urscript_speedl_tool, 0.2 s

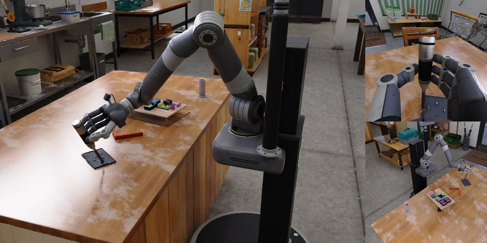R -371 592 1267, -74 40 -54, -61 -8 79, 27, tips 0 -28 176, 30 23 177, 0 22 177, -30 22 177. Base. Camera 751, -1 39 92, 100 2 0

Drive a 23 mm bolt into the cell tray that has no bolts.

speedl(in_tool([0.004, -0.014, 0.094, -0.37, -0.60, -0.04]), a=5)
rq_move(234)
set_thumb([0.000, 0.000, 0.000])
set_index([0.000, 0.000, 0.000])
set_middle([0.000, 0.000, 0.000])
set_ring([0.000, 0.000, 0.000])
set_base([0.000, 0.000, 0.00])
